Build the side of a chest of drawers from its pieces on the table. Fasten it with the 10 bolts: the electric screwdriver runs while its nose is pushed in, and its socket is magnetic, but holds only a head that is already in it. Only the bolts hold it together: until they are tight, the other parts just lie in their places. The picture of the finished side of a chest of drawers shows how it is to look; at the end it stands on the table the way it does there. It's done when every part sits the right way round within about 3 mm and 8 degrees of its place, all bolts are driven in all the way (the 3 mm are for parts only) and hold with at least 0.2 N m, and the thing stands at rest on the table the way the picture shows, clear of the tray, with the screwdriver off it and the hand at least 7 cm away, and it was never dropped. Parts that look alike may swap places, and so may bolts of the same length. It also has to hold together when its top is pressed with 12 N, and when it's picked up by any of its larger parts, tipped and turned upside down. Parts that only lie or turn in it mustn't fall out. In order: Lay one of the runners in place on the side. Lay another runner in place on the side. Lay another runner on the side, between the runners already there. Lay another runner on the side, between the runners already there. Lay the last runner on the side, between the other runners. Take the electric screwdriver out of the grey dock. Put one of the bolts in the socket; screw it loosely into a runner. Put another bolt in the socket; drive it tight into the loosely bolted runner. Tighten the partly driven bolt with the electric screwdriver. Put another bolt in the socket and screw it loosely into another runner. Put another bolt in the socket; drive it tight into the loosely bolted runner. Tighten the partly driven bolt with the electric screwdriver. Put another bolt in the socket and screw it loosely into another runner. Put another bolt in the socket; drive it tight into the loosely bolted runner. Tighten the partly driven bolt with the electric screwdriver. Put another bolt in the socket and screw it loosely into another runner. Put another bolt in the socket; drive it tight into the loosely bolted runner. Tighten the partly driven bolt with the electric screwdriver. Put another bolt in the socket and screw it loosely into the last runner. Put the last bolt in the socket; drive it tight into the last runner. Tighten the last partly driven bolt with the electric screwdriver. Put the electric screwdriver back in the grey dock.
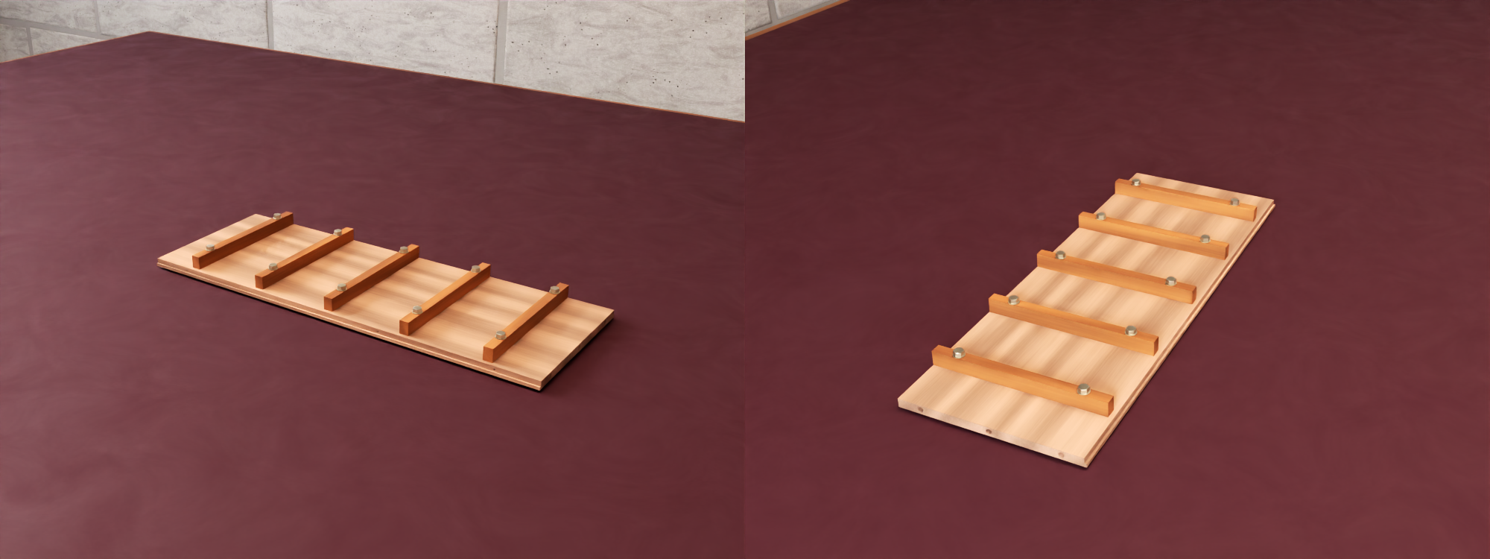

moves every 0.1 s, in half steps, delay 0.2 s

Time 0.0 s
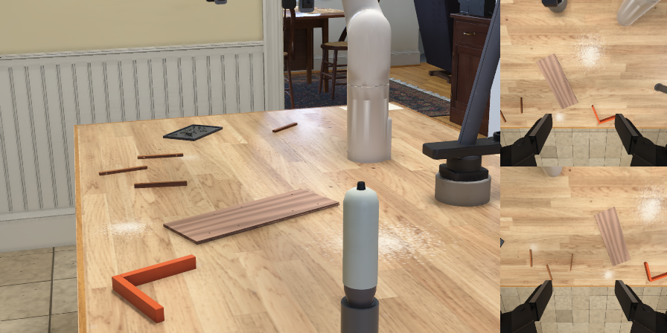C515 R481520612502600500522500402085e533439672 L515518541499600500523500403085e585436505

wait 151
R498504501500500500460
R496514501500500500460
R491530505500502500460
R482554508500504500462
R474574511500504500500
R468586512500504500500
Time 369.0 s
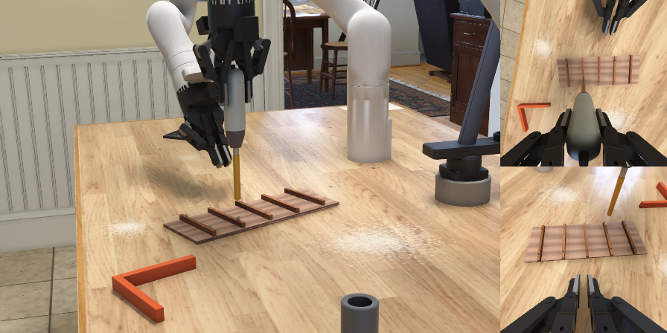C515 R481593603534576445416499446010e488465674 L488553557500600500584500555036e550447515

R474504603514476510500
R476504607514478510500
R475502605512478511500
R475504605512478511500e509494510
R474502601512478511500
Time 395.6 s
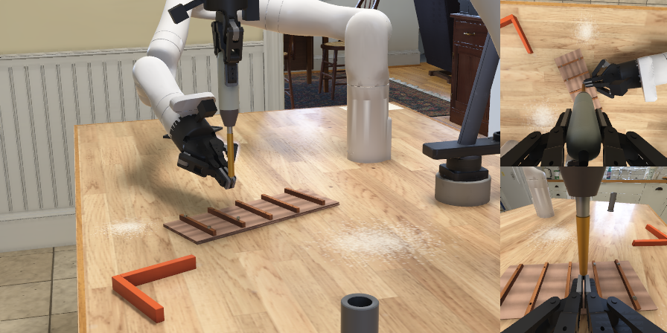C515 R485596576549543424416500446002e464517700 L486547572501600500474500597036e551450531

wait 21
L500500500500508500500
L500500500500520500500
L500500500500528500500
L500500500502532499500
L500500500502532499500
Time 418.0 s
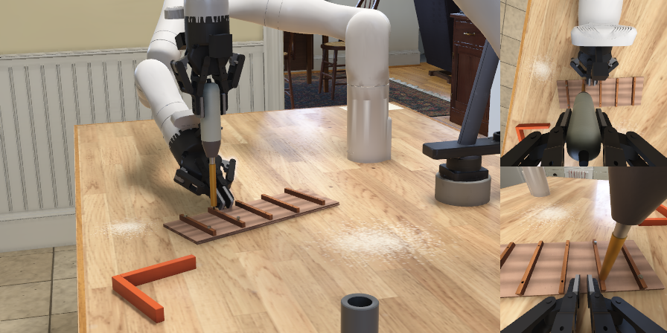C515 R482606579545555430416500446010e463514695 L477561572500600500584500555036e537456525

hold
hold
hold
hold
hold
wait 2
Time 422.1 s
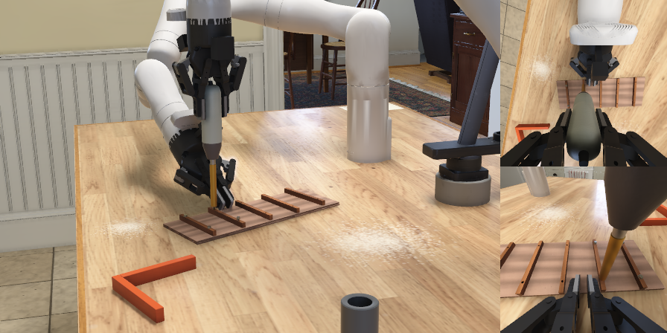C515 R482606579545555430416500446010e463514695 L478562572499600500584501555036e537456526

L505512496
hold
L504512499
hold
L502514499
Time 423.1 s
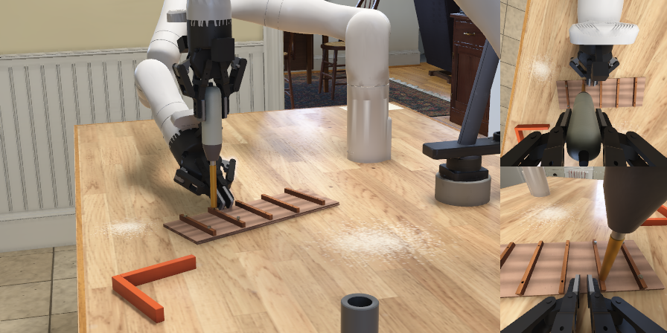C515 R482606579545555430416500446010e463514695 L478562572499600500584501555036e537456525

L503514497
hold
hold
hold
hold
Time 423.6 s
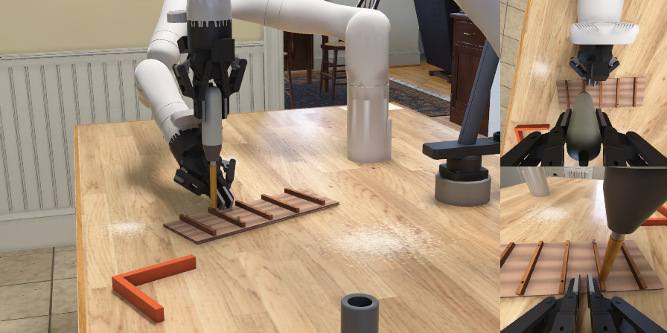C515 R482606579545555430416500446010e463514695 L478563572499600500584501555036e537456525

hold
hold
L502514499
hold
hold
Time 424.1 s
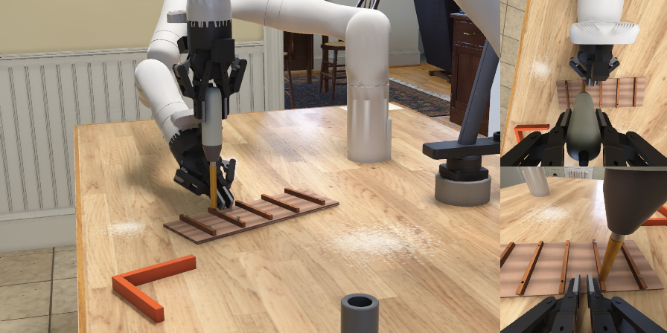C515 R482606579545555430416500446010e463514695 L478563572499600500584501555036e537456525

hold
hold
hold
hold
L503514497
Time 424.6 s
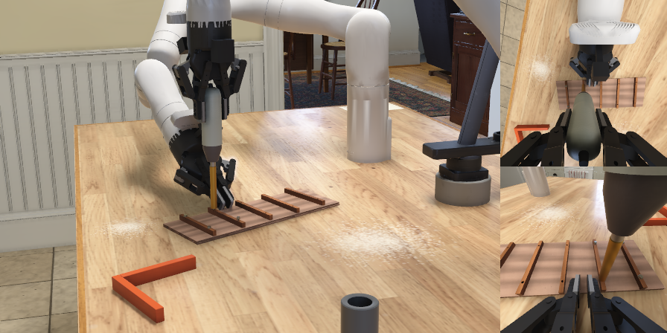C515 R482606579545555430416500446010e463514695 L478563572499600500584501555036e537456526

hold
hold
hold
hold
hold
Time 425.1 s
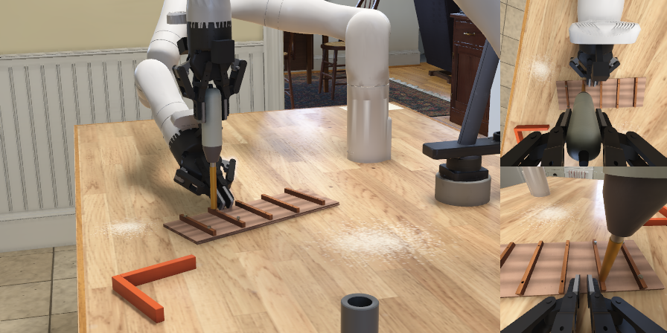C515 R482606579545555430416500446010e463514695 L478563572499600500584501555036e537456525

hold
hold
L504514499
hold
hold
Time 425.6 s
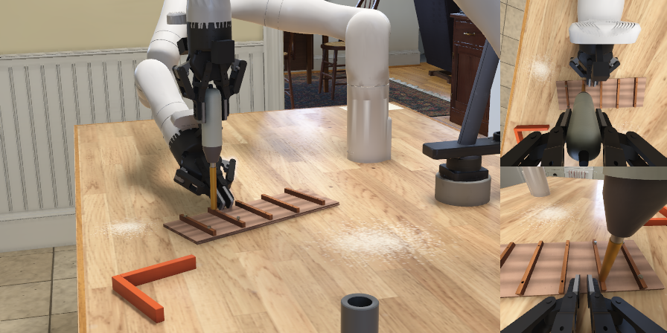C515 R482606579545555430416500446010e463514695 L478563572499600500584501555036e537456525

hold
hold
hold
hold
hold
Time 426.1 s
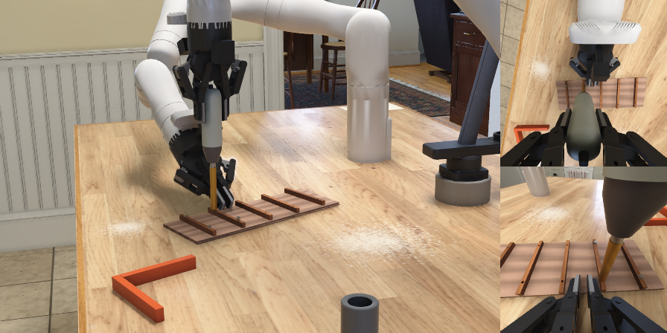C515 R482606579545555430416500446010e463514695 L478563572499600500584501555036e537456526

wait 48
L502508499
L500502500
L498494501
L499488503
L501482502
L501474502
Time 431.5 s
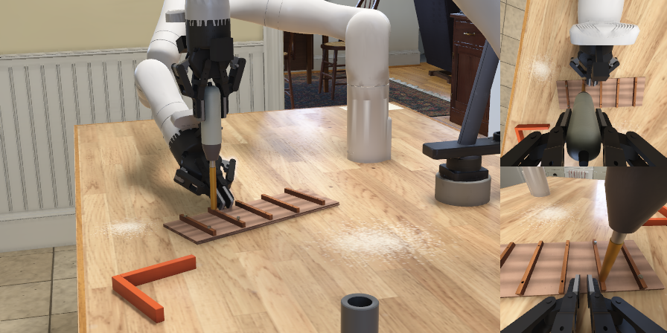C515 R482606579545555430416500446010e463514695 L478562572499600499584501555036e537457526

L500474500
L499484496
R501508502 L506492487
R501502502 L513494477
R502490499503502501500 L521498468
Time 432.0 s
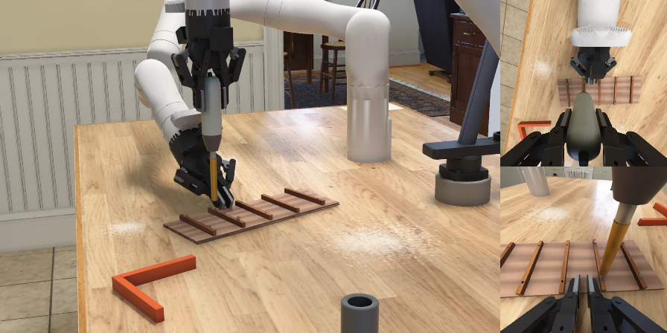C515 R482606579545555430416500446010e463514695 L478558572500600499584500555036e538456525

R503476497503504501500 L524498463
R510474486503512503500 L526500462
R520486477508522504500 L524498463
R526494469510526505500 L522498465
R524496469510528505500 L520498470
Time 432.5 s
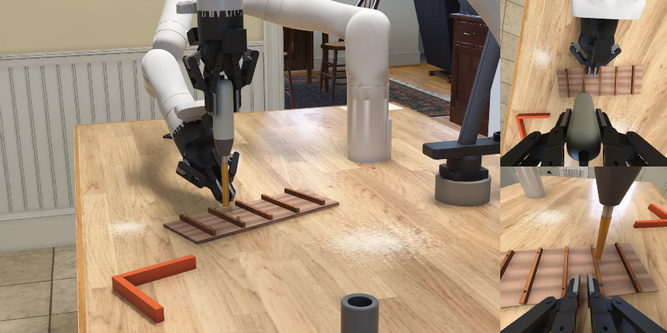C515 R483603578541557429414500450010e465508695 L483558564500600499584501555036e544451520

R524498471510528505500 L516500478
R524500471509526503500 L510504484
R520506477508522504500 L505506490
R511518488505514503500 L503506495
R504520494 L500504500
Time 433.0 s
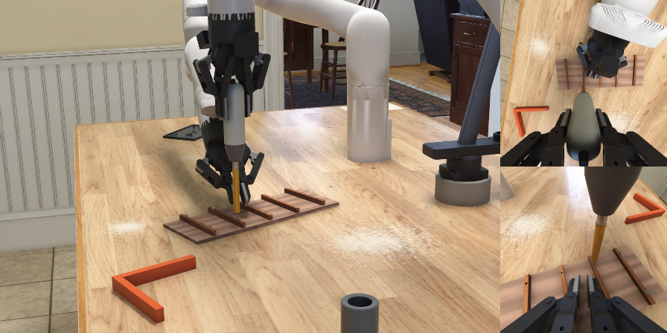C515 R490602569520566427403501474010e467497686 L488559557500600499584500555036e548448516

R499516498
R499510498500500500500
R500508500
R503508501
R501510502
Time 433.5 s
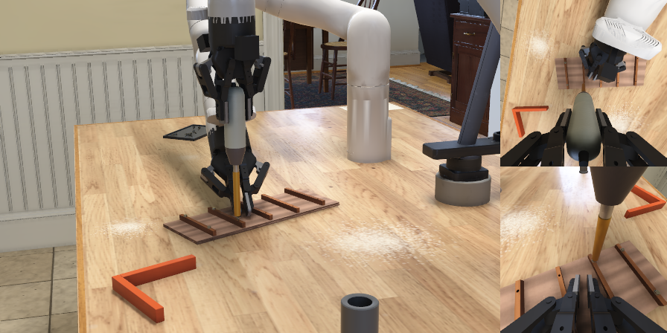C515 R491606568516567428402500478010e466499682 L488560556500600499584500555036e548448516

R501512502
hold
hold
hold
hold
hold
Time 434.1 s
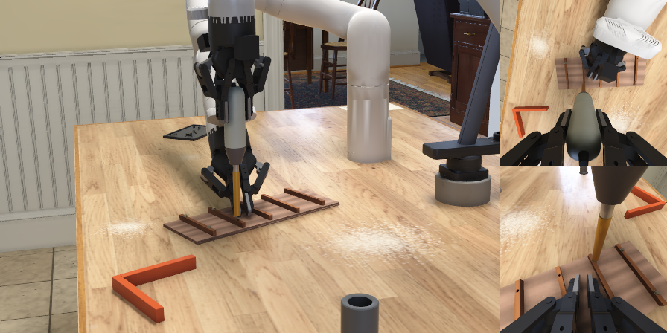C515 R491606568516566427402500478010e466500682 L488560556500600499584500555036e548448516

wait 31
L503498501
L503498503
L503498503
L501500502
L500502500
hold
L499502498
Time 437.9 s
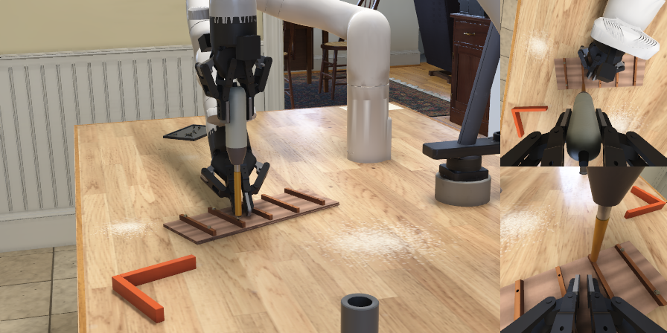C515 R491606568516566427402500478010e466500683 L488560557500600499584501555036e548448516

hold
L502502499
hold
hold
hold
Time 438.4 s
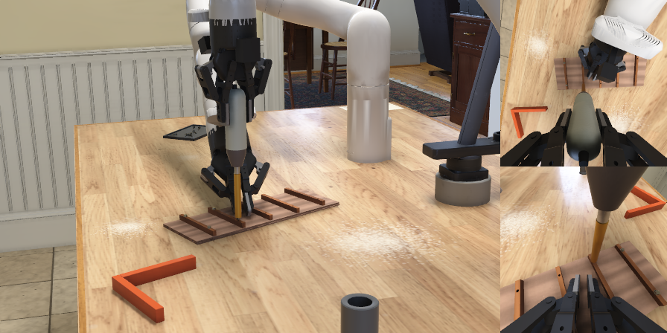C515 R491606568516566427402500478010e466500683 L488561557500600499584500555036e548448516

L500500500
hold
hold
hold
hold
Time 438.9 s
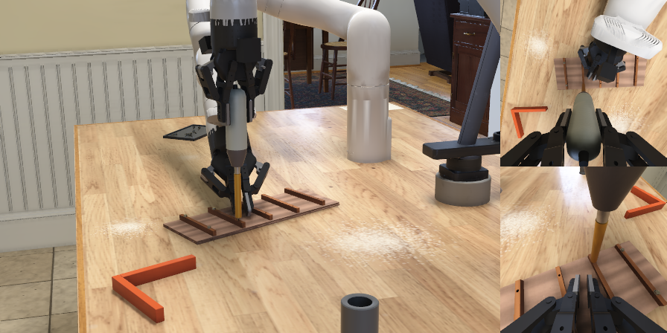C515 R491606568516566427402500478010e466500683 L489561557500600499584501555036e548448516

hold
hold
hold
hold
hold
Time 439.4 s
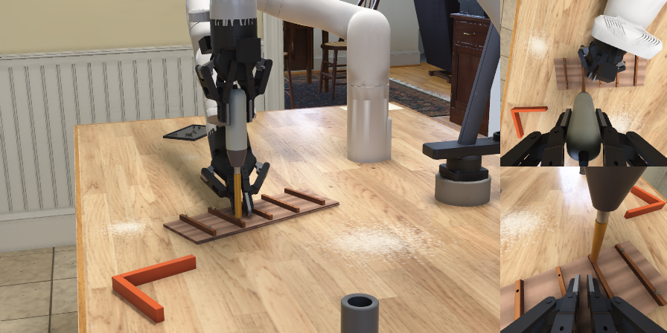C515 R491606568516566427402500478010e466500683 L489561557500600499584501555036e548448516

hold
L500498500501500497500
hold
hold
hold
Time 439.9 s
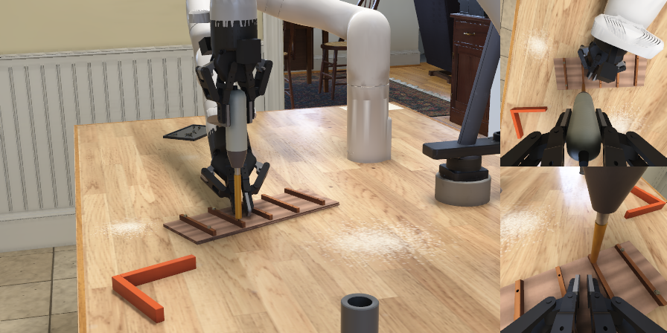C515 R491606568516566427402500478010e466500683 L489562557500600499584500555036e548448516

hold
hold
hold
hold
hold
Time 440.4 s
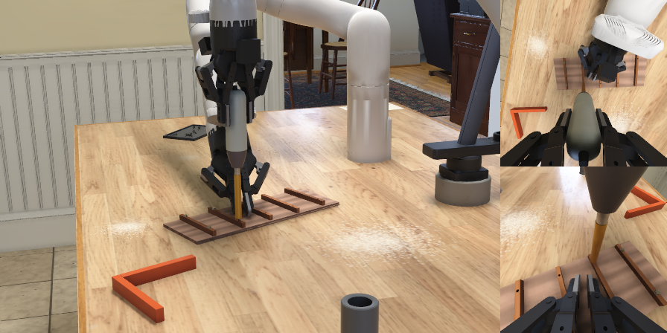C515 R491606568516566427402500478010e466500683 L489562557500600499584500555036e548448516

hold
hold
hold
hold
hold
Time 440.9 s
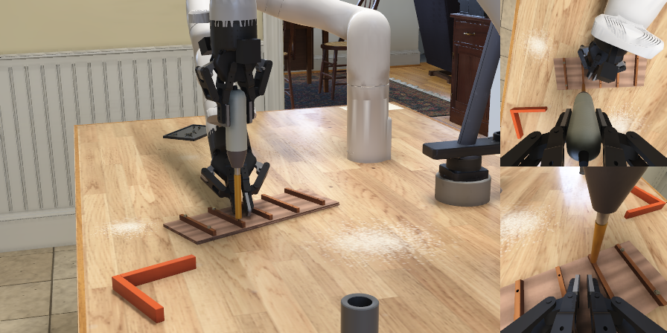C515 R491606568516566427402500478010e466500683 L489562557500600499584500555036e548448516

hold
L500500500
L502506499
L502512499
L504516499
hold
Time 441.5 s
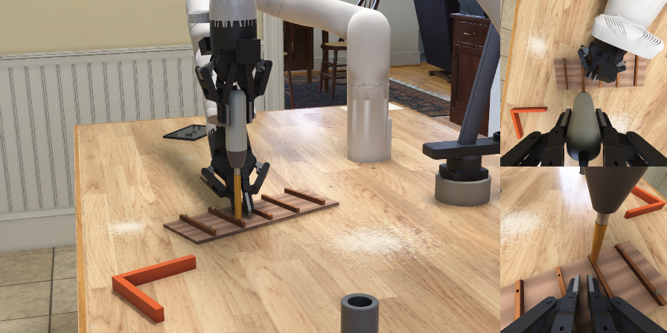C515 R491606568516566427402500478010e466500683 L489562557500600499584500555036e548448516

hold
L504510499
hold
L504512499
hold
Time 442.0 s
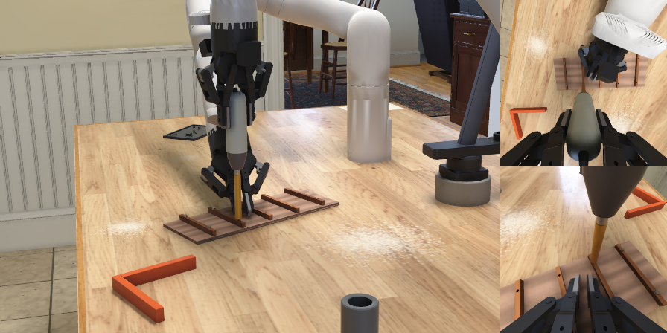C515 R491606568516566427402500478010e466500683 L489562557499600500584501555036e548448516

L504512499
hold
L504512499
L504512499
hold
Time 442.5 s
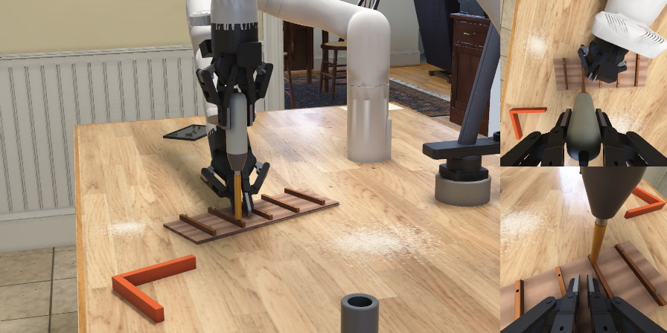C515 R491606568516566427402500478010e466500683 L489563557499600500584501555036e548448516

hold
L504514499
hold
hold
hold
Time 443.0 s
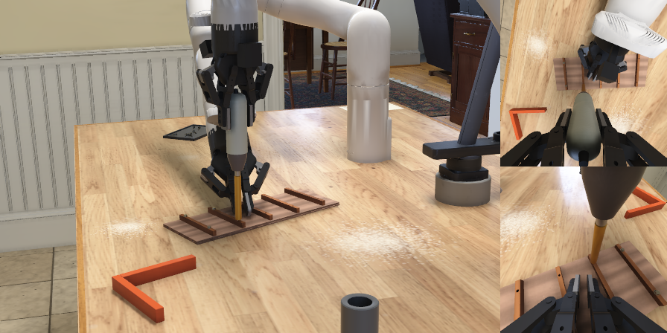C515 R491606568516566427402500478010e466500683 L489563557499600500584501555036e548448516

hold
hold
hold
L504514499
hold
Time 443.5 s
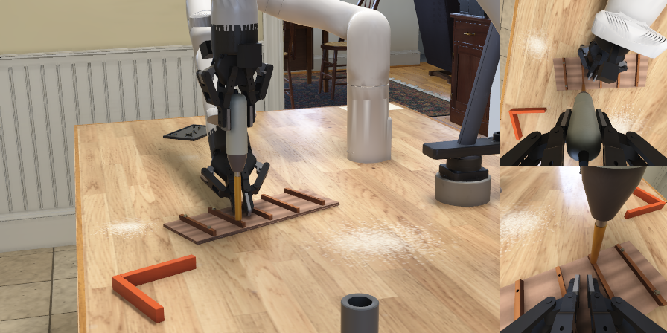C515 R491606568516566427402500478010e466500683 L489563557499600500584501555036e548448516

hold
hold
hold
hold
hold
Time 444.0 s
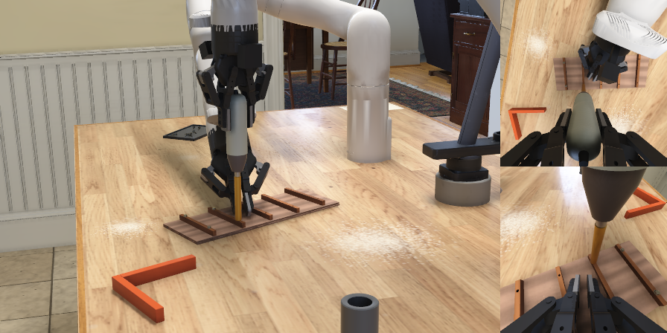C515 R491606568516566427402500478010e466500683 L489563557499600500583501556036e548448516

hold
L504514499
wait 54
L504512499
L502506499
L501498502
L501492502
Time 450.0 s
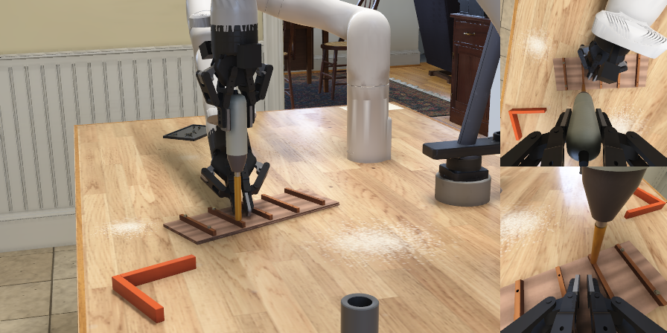C515 R491606568516566427402500478010e466500683 L489563557499600500584501555036e548448516

L501486502
L500476500
R501510504 L501468502
R501498504 L497474499
R501482508 L497480499
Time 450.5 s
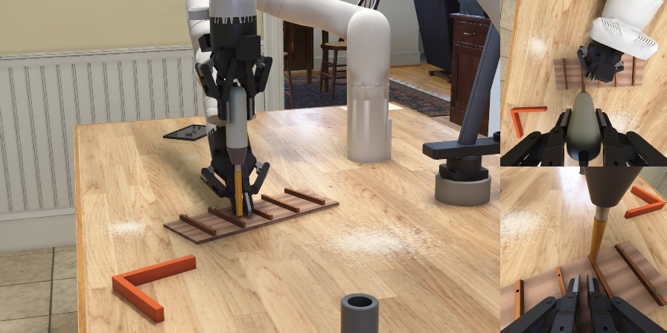C515 R491606568516566427402500478010e466500683 L489559557500600500584500555036e548448516

R497454518 L497484499
R490438533 L500490500
R484444560502496499500 L500494500
R483460583502492499500 L500494500
R477478598503486501500e547466573 L500496500
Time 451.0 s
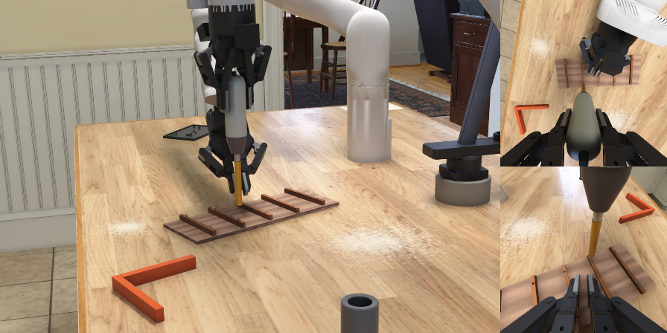C515 R490598572516567428402500478010e471490687 L488556557501600500584499555036e549447515

R476492602504478501500
R473500605506476500500
R476504607507474502500
R476504609507474502500
R474504609507474502500
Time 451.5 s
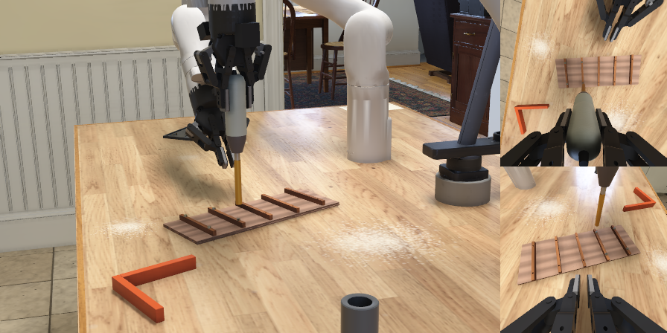C515 R484592597525570433406500465010e483481704 L489555557501600500584500555036e550447515

R473506610507474502500
R474506607507474502500
R476506607507474502500
R476506607507474502500
R474506607508474504500
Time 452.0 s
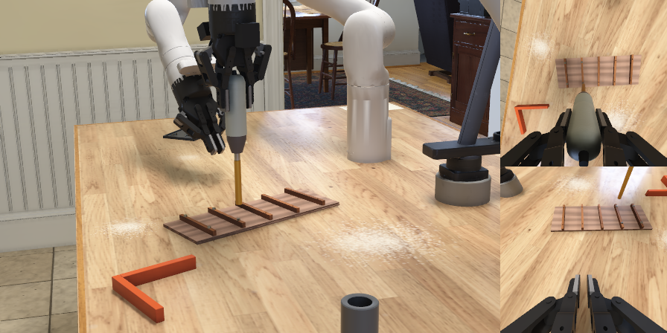C515 R477593629538574445418499443010e489481715 L489555557501600500584500555036e550447515

R473506605508474506500
R473506605511474509500
R476508607514474512500
R474506609518474517500
R473504610517474520500
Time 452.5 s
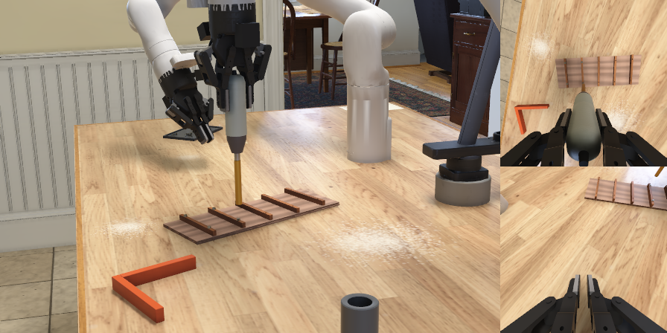C515 R470594657543581460433499425010e491483721 L489555557501600500584500555036e550447515

R471502610518474522500
R473504612518474522500
R472504608514474525500
R473504610514476525500
R472502608512476525500
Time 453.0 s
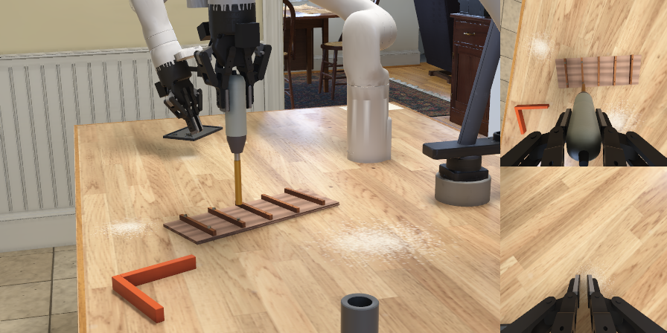C515 R462595686533592481453499412010e498478723 L489555557501600500584500555036e550447515

R473500605511476526500
R474500607511476526500
R470502602509476527500
R473512599507480523500
R478520593506484517500
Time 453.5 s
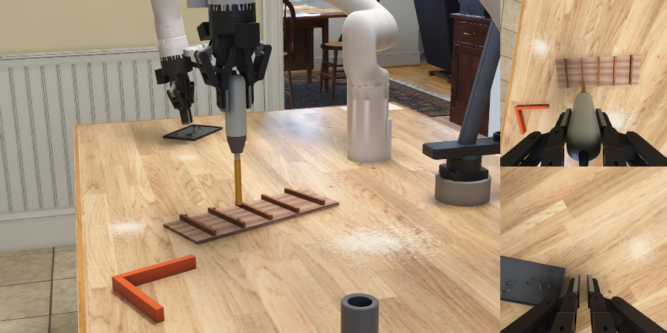C515 R455595715513599496474499403010e510474730 L489555557501600500584500555036e550447515

R480528576502490512500
R486528559502496506500
R491524537
R494514521
R497508509
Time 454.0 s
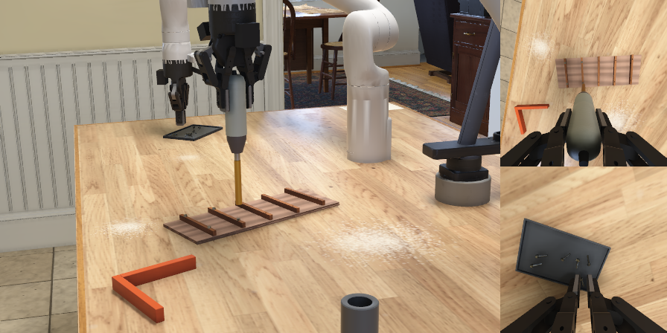C515 R450601735502600499484500401010e517479740 L489555557501600500584500555036e550447515

hold
R500500500
hold
hold
hold
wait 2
